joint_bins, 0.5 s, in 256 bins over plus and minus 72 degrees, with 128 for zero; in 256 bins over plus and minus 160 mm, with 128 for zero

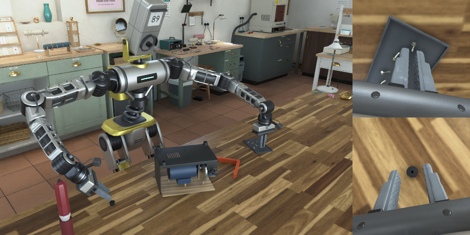R joints 45 88 -76 91 -43 51 -95, 375 -399 816, 25 60 -76, 93 -37 1, 34. L joints 63 55 -74 64 -101 77 -5, 499 436 789, 0 -1 -100, -22 -98 1, 9. Torso joints 390. Base. Camera 1279 -859 1531, -69 62 -38, 67 75 0

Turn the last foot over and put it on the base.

126 125 127 126 129 125 126 79 128 128 128 128 128 128 128 22 128 128 128 128
